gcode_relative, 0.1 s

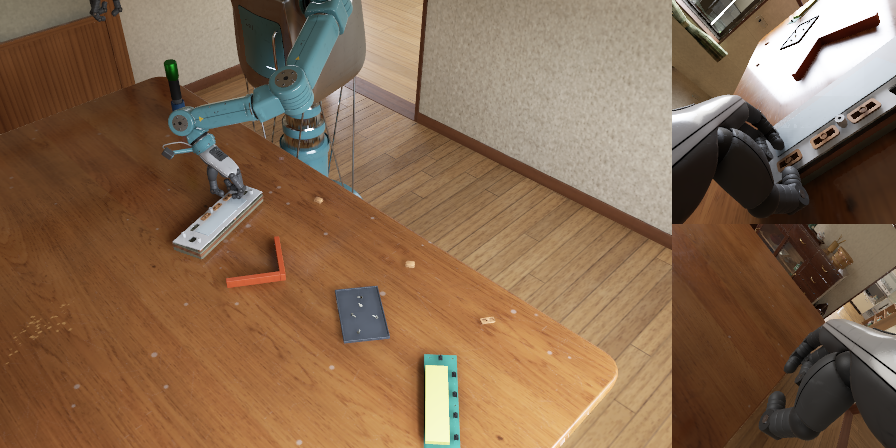R 431 -370 262, 0 0 -100, 97 26 0, 15, tips 17 26 107, 17 68 108, 6 43 74. L 521 328 23, 5 16 -99, 36 -92 -13, 14, tips 17 -26 106, 17 -67 107, 7 -43 74. Base. Camera 1206 1492 1044, -51 -57 -64, -74 68 -1

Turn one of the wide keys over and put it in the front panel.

T1 G91 G1 X0.0 Y0.0 Z0.0 A0.0 B0.0 C0.0 S15.3
T2 G91 G1 X-0.2 Y0.2 Z6.4 A0.0 B0.0 C0.0 S14.6
